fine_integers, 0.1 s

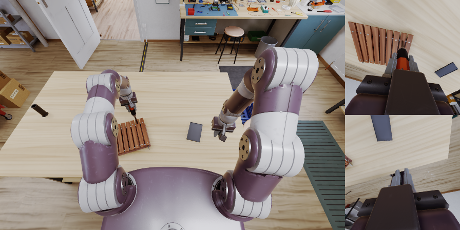R 351 -221 1054, -1 1 -100, -11 -99 -1, 12. L 554 273 977, -2 0 -100, 34 -94 0, 31. Base. Camera 15 2 1731, 55 1 -83, 2 -100 0
35104,-22064,105368,-31302,1771,103,1186,55421,27265,97660,-30940,-5369,249,3067,0,0,0

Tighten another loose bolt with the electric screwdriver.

35097,-22052,105372,-31299,1770,114,1186,55426,27288,97458,-30956,-5380,224,0,11,12,1
